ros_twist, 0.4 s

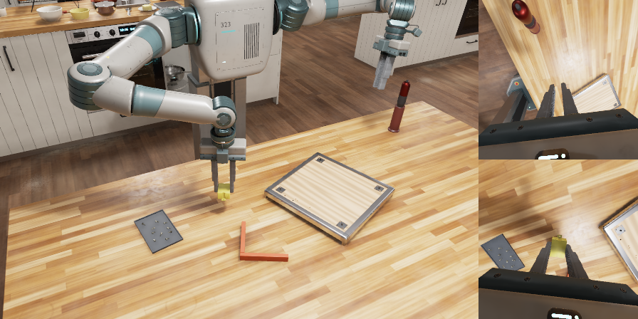R 514 -236 93, -1 -1 -100, 44 90 -1, 36. L 396 436 250, 9 -18 -98, 99 -10 11, 17. Camera 1320 -554 820, -74 34 -58, 42 91 0

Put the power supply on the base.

right_twist: {linear: {x: 0.109, y: 0.199, z: 0.008}, angular: {x: 0.00, y: -0.01, z: 0.74}}
right_gripper: {position: 0.026}
left_twist: {linear: {x: -0.041, y: 0.207, z: 0.013}, angular: {x: -0.20, y: 0.06, z: 0.61}}
left_gripper: {position: 0.043}
